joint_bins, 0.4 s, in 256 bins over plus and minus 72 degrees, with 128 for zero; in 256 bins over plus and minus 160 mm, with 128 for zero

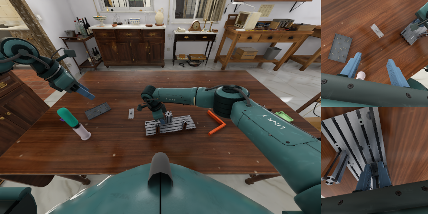R joints 79 0 -101 65 -104 90 -32, 493 -11 49, 3 -29 -96, 99 17 -2, 17. L joints 108 73 -100 106 -78 71 -13, 480 314 258, 30 -29 -91, -71 -71 -1, 60. Torso joints 373. Base. Head 0 45. Camera 111 0 544, 71 0 -71, 0 -100 0

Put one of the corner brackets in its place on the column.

127 127 128 126 128 128 127 0 128 128 128 128 128 128 128 139 128 128 128 128 128 128
